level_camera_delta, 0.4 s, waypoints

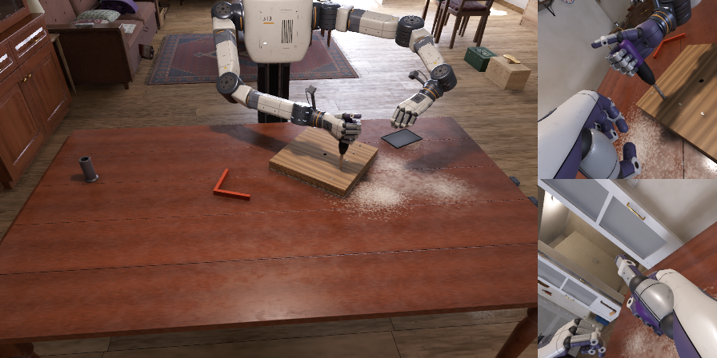R 319 625 1095, 100 -1 8, 8 1 -100, 0, tips 67 94 79, 22 47 82, 5 45 81, -11 41 79, -30 51 81. L 452 674 1134, -23 96 -13, 81 26 52, 6, tips 17 -32 107, 18 -62 107, 7 -44 75, -10 -40 66, -21 -39 60. Base. Camera 856, 0 62 78, 100 0 0

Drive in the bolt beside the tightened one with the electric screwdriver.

R499506500501500499500t497501500i500500496m500501496r500500497l500500499 L500501499500500500501t500500500i500499500m500500500r500500499l500500500 B500500500
